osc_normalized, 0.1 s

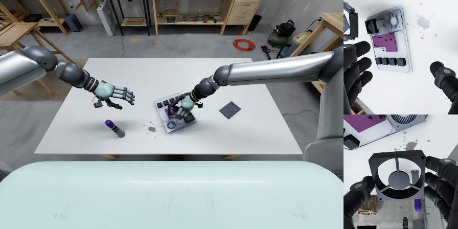R 470 -20 197, 0 58 -82, -100 -5 -3, 63, tips 0 -43 145, 23 38 147, 0 38 147, -23 38 146. L 462 238 276, 0 -58 -81, -10 81 -58, 80, tips 0 50 145, 23 -48 147, 0 -48 147, -23 -48 147. Base. Head 0 60. Camera 121 1 757, 50 0 -87, 0 -100 0

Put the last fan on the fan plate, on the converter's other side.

[-0.013, 0.025, -0.059, -0.155, -0.037, 0.087, 0.23, 0.000, 0.000, 0.000, 0.000, 0.000, 0.000, 0.000, 0.000, 0.000, 0.000, 0.000, 0.000, -0.018, 0.114, -0.010, 0.173, -0.028, -0.070, -0.26, 0.000, 0.000, 0.000, 0.000, 0.000, 0.000, 0.000, 0.000, 0.000, 0.000, 0.000, 0.000, 0.000, 0.000, 0.000, 0.000, 0.000]
